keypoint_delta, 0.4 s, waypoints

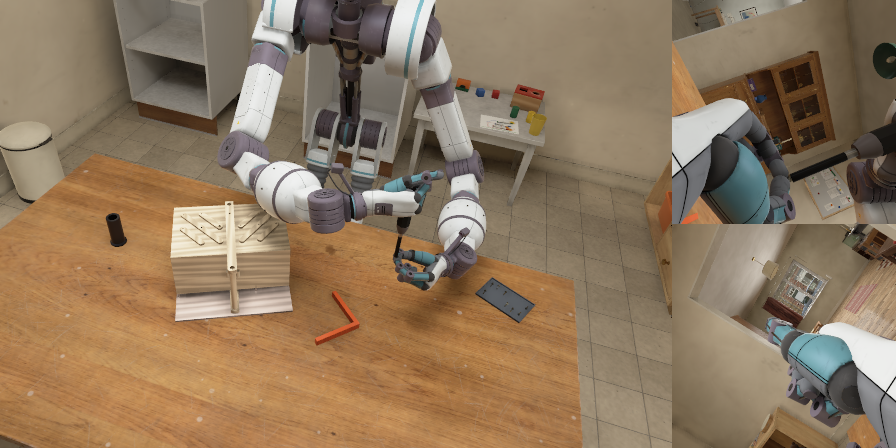R 272 709 1002, 66 -8 75, 75 -7 -66, 0, tips 84 117 98, 31 50 83, 7 44 70. L 221 924 939, -95 -31 3, 3 3 100, 0, tips 24 -50 133, 28 -65 135, 9 -56 79. Base. Camera 1150, 6 65 75, 100 -8 0

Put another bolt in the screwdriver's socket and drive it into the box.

R499500500500500501500500501t499500501i500501496m500505498 L504489503494522497494524497t501496498i500502499m500500501
